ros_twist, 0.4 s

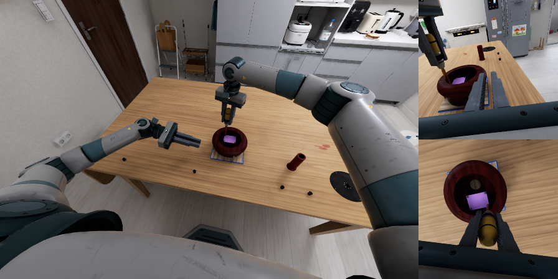R 662 33 933, 0 0 -100, 35 94 0, 29. L 507 150 910, 0 -98 -20, -100 0 -1, 14. Base. Camera 129 17 1432, 61 13 -78, 20 -98 0

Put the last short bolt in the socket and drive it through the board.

right_twist: {linear: {x: 0.000, y: 0.000, z: -0.001}, angular: {x: 0.00, y: 0.00, z: 0.00}}
right_gripper: {position: 0.019}
left_twist: {linear: {x: 0.000, y: 0.000, z: 0.000}, angular: {x: 0.00, y: 0.00, z: 0.00}}
left_gripper: {position: 0.014}
cmd_vel: {linear: {x: 0.000, y: 0.000}, angular: {z: 0.000}}
